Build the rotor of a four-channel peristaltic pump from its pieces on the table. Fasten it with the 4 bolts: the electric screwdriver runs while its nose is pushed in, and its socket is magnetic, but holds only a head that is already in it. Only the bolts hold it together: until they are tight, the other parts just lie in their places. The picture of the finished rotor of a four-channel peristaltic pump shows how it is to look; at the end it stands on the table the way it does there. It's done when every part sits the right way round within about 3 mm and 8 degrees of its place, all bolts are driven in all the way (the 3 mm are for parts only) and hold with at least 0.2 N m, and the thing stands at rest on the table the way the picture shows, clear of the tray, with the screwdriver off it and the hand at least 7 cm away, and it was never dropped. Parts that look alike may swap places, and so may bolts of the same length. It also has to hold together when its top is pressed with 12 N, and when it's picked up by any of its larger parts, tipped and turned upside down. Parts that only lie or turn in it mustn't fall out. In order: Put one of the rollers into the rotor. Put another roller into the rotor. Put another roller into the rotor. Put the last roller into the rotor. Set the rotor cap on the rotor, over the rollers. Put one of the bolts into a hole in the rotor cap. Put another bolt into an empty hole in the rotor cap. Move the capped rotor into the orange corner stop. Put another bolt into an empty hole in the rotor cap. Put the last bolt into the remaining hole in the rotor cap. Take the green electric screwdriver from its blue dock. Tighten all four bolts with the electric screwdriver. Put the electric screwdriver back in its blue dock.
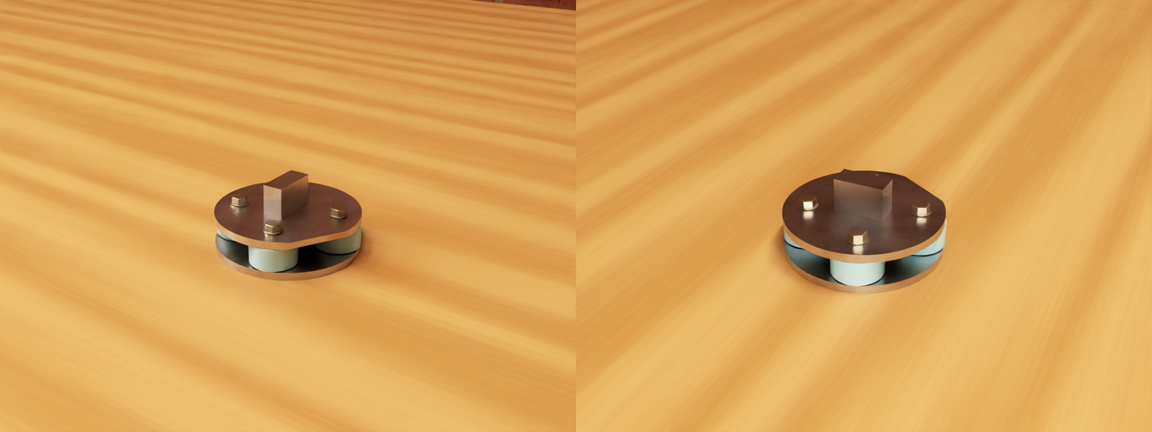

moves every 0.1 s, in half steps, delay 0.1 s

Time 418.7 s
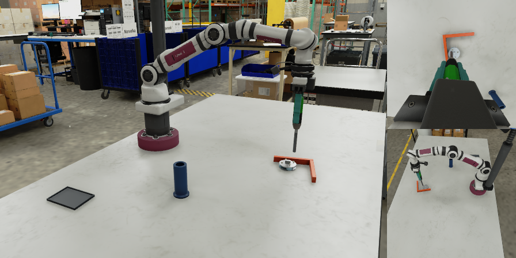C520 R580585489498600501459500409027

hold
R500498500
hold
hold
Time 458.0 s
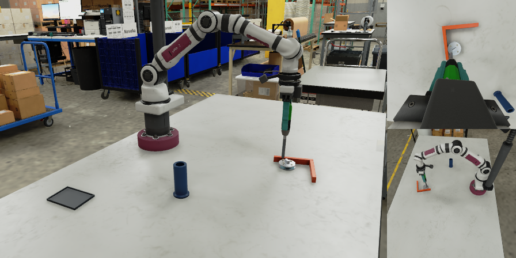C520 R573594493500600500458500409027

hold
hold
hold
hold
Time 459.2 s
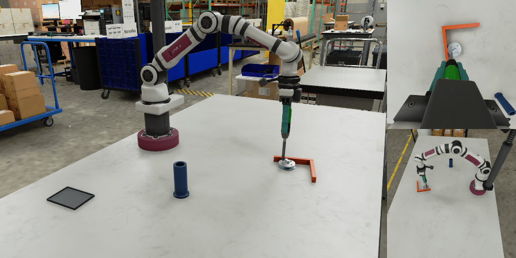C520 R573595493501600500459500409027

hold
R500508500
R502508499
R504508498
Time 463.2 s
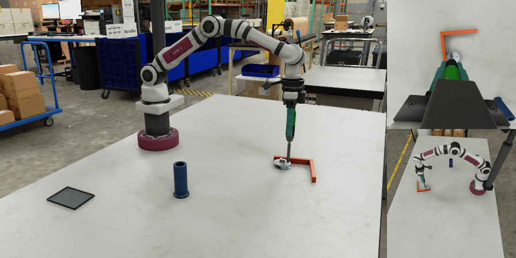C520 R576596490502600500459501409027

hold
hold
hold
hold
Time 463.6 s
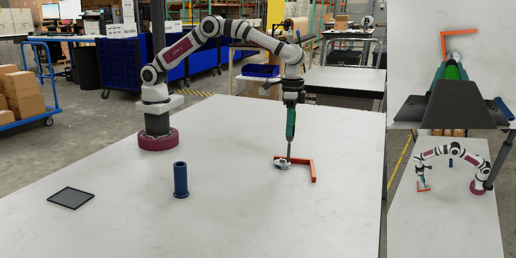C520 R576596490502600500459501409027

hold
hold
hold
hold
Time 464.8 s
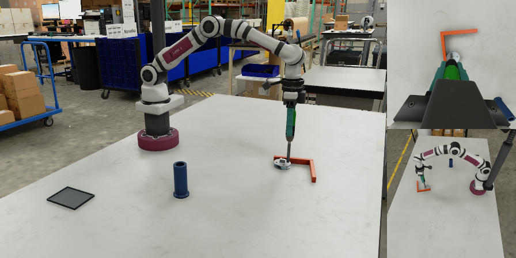C520 R576596490502600500459501409027

hold
hold
hold
hold
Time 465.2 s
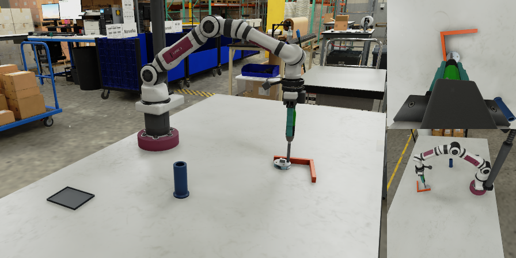C520 R576596490502600500459501409027

hold
hold
hold
hold
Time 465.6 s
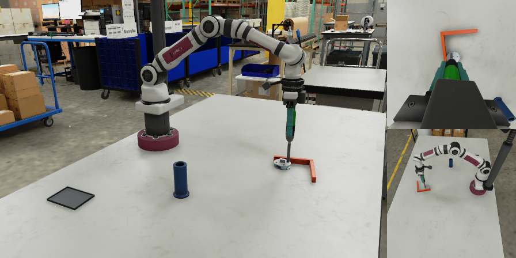C520 R576596490502600500459501409027

hold
hold
hold
hold
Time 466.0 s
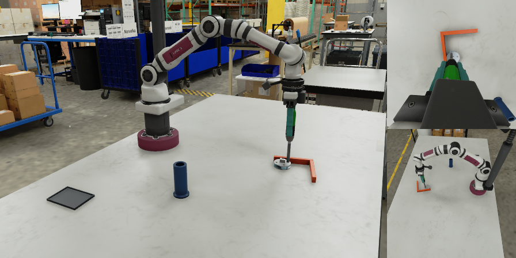C520 R576596490502600500459501409027

hold
hold
hold
hold
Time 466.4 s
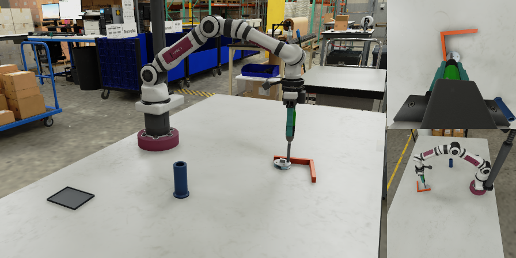C520 R576596490502600500459501409027

hold
hold
hold
R495508504505500496500
R487508502499500489500
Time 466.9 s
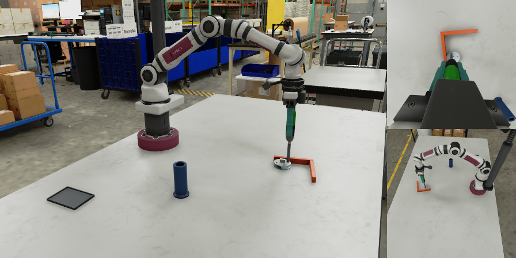C520 R576596490502600500459501409027

R478508500499500480500
R469510500501500470500
R463512502500500469500
R460514504501500470500
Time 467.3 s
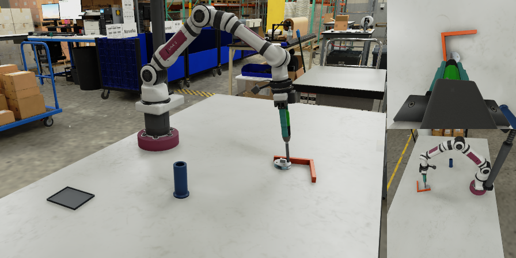C520 R573597490520598500460508409027

R462516503502500477500
R464516504502500486500
R473512504500500496500
R485506505
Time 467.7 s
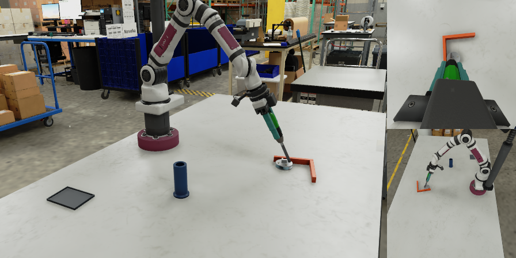C520 R567598490545589499463517409027

R492502506
R495496507
R501488506501500506500
R509478505502500508500
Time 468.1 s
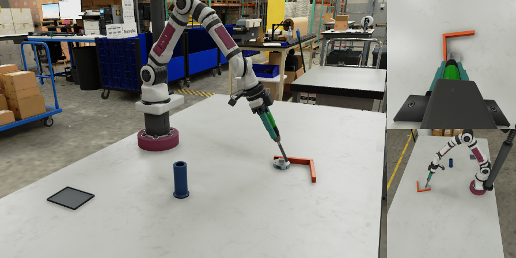C520 R565597491543590499463517409027

R513470505501498515500
R517464507501498524500
R522466509500500536500
R528470511500500545500
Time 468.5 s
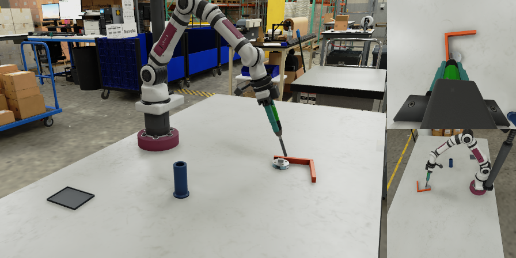C520 R567591492532595500461513409026

R522476509498502541500
R516486510499502530500
R510494506500500513500
hold
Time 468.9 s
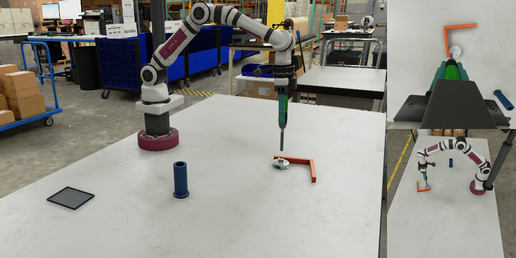C520 R571586494503600500458501409027

R501498502500500500500
hold
hold
hold
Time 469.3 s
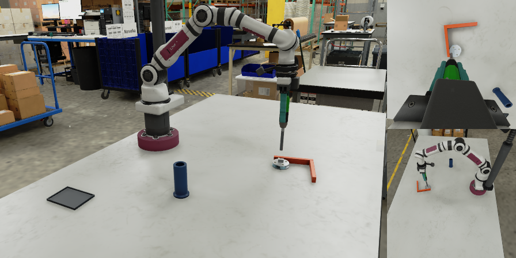C520 R571586495501600499458500409027

hold
hold
hold
hold
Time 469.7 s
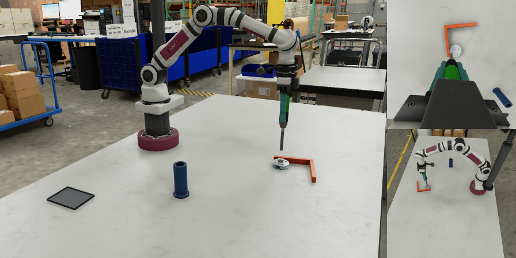C520 R571586495501600500458500409027

hold
hold
hold
hold
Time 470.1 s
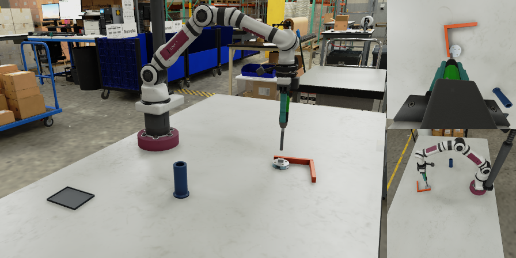C520 R571586495501600500458500409027

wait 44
R500502500
R498516501
R494542501
R492550502
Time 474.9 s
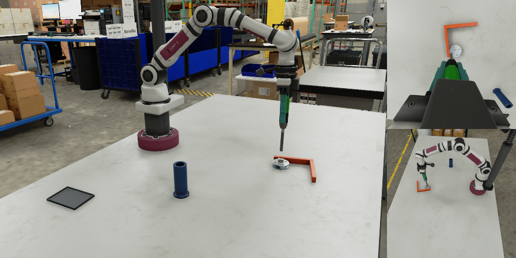C520 R571588495501600500458500409027

R495530503
hold
R498504501
hold
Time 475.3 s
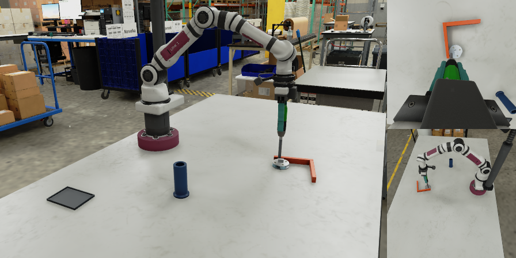C520 R570594495502600499458500409027

hold
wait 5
R498502501
R496498502
R496494502
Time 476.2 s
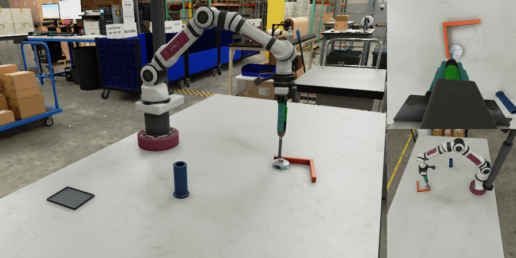C520 R570594495502600499458500409027

R498494501500500500500
R500494500
hold
hold
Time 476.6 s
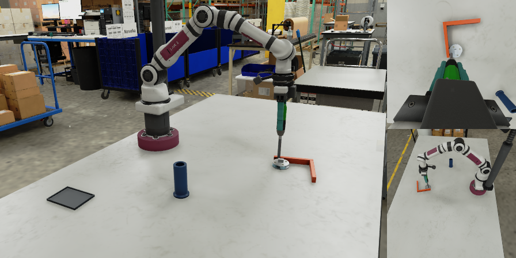C520 R570593495502600499458500409027

hold
hold
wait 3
R500502500
R500506500
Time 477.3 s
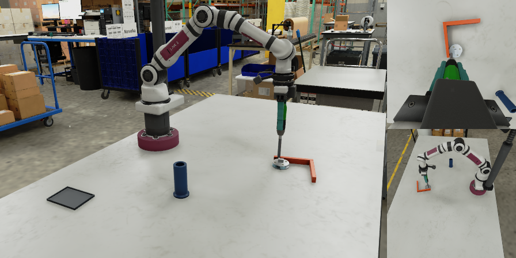C520 R570593495502600499458500409027

R500510500
hold
hold
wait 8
R500508500
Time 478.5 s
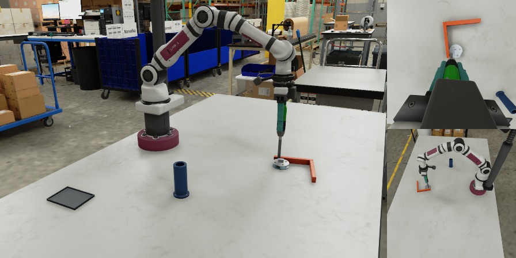C520 R570594495502600499458500409027

R500510500
R500510500
hold
R500508500
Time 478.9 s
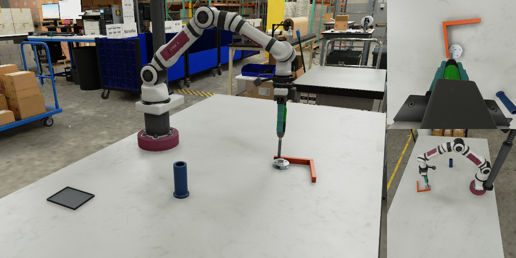C520 R570595495502600499458500409027

hold
R500508500
R502508499
R504508498
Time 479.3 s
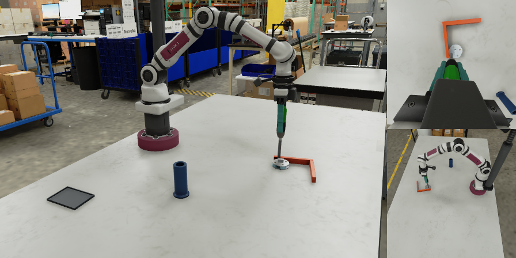C520 R570595495501600499458500409027

R505508497
R505508497501498497500
R507508496
R509508496502500495500
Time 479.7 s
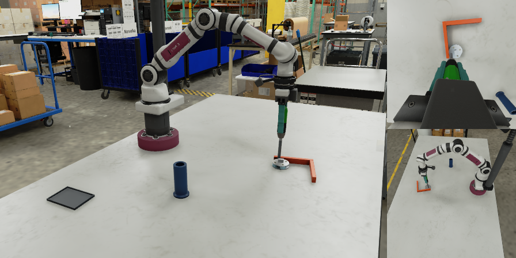C520 R570595495500600501459501409027

R511508495
R513506496501500493500
R510506497
R509506496502500495500
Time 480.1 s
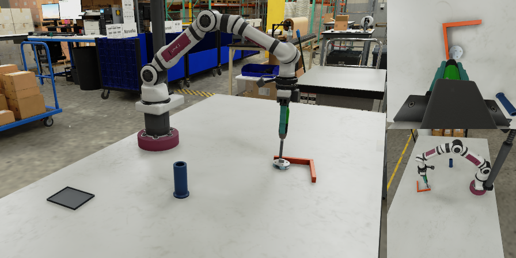C520 R571596494500600502458502409027

R509508496502500495500
R507508496502500495500
hold
R504508498
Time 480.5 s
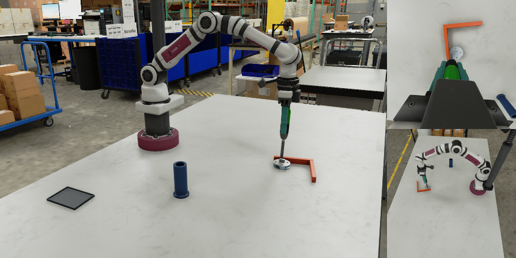C520 R572596494501600504459504409027

R504510498
hold
R501510497
hold
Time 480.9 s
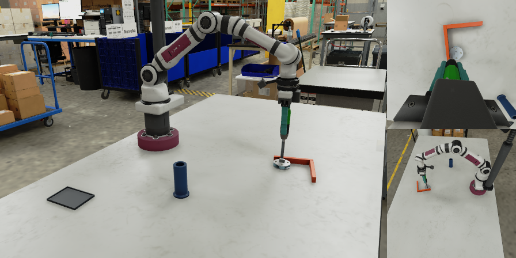C520 R572596494502600504459504409027

hold
R502510499
hold
hold
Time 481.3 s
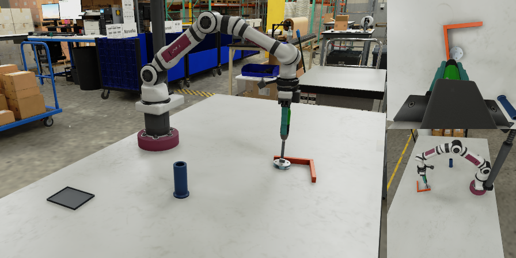C520 R572596494502600504459505409027

hold
R501510497499500498500
hold
hold
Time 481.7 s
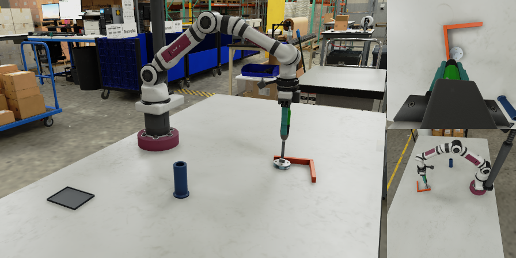C520 R573596493502600504459505409027

hold
hold
hold
hold
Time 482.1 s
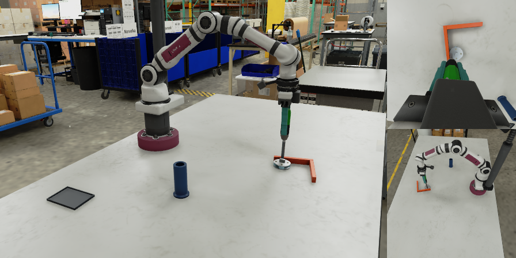C520 R573596493503600504459505409027

hold
hold
hold
hold
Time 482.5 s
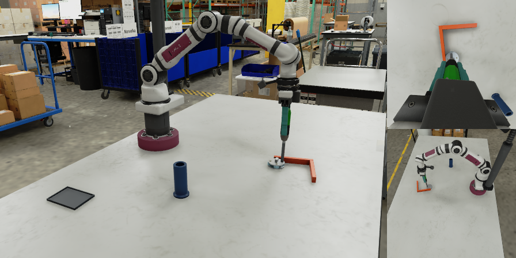C520 R572596492501600498460498408026

hold
hold
hold
hold
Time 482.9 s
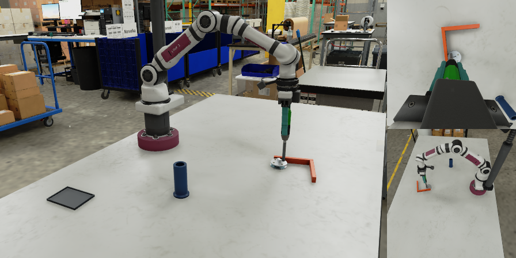C520 R573596492503600500459502409027

hold
hold
hold
hold
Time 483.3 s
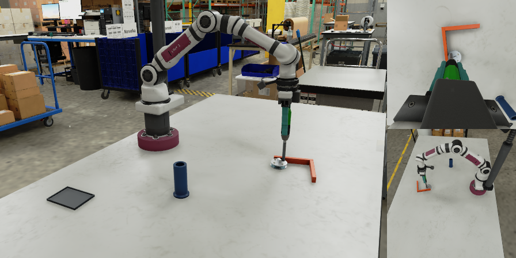C520 R573596492503600501459502409026

hold
hold
hold
hold
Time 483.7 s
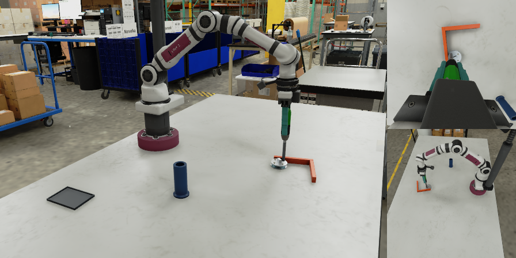C520 R573596492503600501459502409027

hold
hold
hold
hold
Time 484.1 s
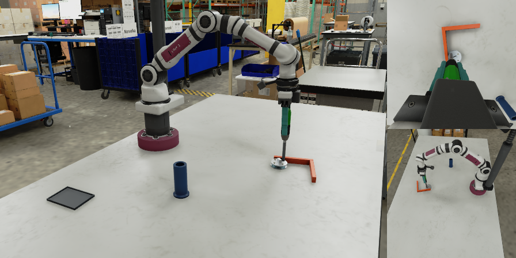C520 R573596492503600501459502409027

hold
hold
hold
hold
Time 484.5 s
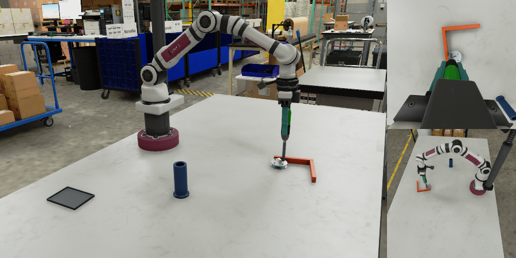C520 R573596492503600501459502409027

hold
hold
hold
hold
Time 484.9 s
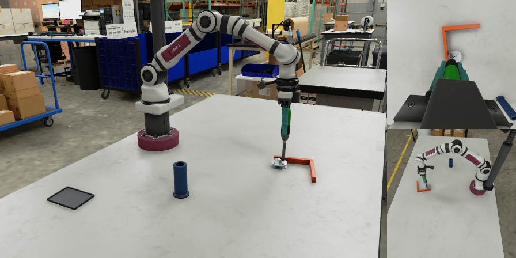C520 R573596493503600501459503409027

hold
hold
R497508504505500497500
R493508499503500492500
R485508496505500487500
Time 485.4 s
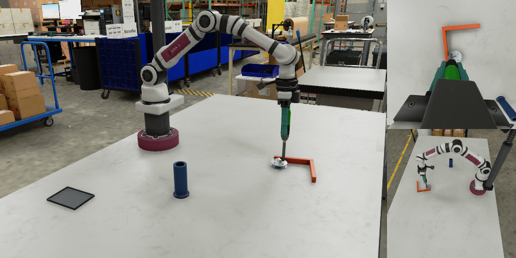C520 R572596492505600502459504409027

R476510492509500478500
R470512488515500472500
R466514485515500472500
R466516485515500475500
